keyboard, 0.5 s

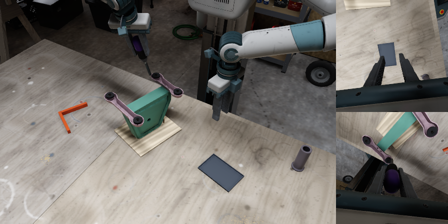R -95 616 943, 17 94 30, -97 11 22, 33. L 181 729 743, 0 100 1, 70 -1 71, 40. Base. Camera 976, 0 70 72, 100 0 0

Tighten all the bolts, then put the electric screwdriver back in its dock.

R> a88 r9 s48 k12 e5 j8 x10
